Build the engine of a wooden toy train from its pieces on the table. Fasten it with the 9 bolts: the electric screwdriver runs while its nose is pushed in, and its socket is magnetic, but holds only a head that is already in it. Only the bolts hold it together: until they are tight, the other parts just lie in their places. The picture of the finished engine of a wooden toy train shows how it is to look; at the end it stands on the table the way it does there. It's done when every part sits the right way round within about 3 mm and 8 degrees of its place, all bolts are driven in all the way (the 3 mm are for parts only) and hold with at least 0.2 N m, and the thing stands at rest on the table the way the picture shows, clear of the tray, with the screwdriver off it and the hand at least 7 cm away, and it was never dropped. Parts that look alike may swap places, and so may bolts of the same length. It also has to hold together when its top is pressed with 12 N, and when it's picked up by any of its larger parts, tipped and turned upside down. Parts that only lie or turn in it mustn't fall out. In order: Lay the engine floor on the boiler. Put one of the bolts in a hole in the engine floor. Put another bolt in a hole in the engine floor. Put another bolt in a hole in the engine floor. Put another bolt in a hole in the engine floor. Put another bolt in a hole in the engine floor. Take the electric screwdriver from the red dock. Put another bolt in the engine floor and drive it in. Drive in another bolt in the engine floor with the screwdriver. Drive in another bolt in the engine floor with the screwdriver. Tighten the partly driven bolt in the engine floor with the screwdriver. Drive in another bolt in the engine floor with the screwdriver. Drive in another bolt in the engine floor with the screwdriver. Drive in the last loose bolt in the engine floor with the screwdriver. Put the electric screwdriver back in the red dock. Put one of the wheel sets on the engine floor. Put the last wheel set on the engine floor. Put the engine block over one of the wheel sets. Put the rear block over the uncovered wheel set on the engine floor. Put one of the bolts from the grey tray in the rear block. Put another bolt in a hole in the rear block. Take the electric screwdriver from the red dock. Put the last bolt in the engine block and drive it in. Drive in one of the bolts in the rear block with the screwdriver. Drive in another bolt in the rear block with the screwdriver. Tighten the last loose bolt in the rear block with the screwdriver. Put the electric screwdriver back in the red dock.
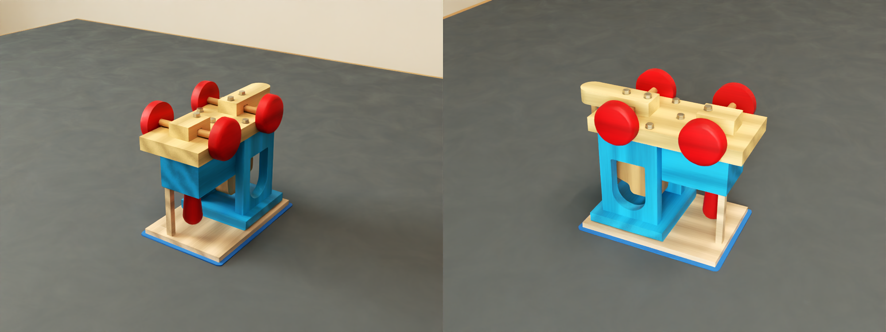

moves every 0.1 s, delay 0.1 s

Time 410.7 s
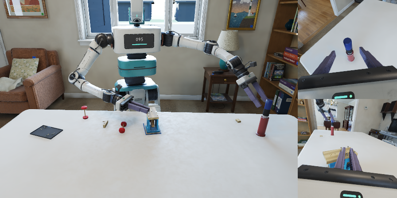C525 R496632503590515459459501409015e375610574 L650618496549571449427501432089e603563604

hold
hold
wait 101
L500500500500500500494
R500498500 L501501499
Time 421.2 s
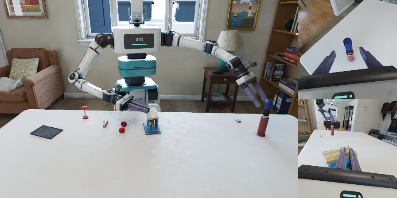C525 R496632503590515459459501409012e375610574 L650618496549571449427501432089e603563604

R500496500 L501503497500500500477
R498491500 L502507494
R495485501 L505510491500500500480
R489481502502500500500 L507512488
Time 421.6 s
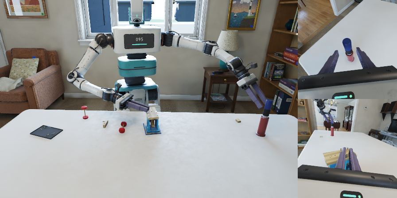C525 R495629503590514459459501409012e374608573 L650620494549571449427501432057e602564602

R480479503504501501505 L509513486500500500493
R471486503509501503500 L509514487
R462496502515502505503 L509513489
R457505499518503506500 L508512491
